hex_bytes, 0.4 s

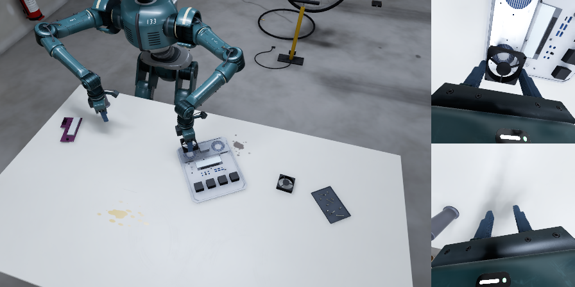R -530 1049 1003, 0 100 0, 32 0 -95, 42. L -122 1044 832, 0 100 0, 31 0 -95, 67. Base. Camera 1136, 0 78 62, 100 0 0

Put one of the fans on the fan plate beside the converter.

8008008008008008009DD7F67FC8E08008008007FF800800800
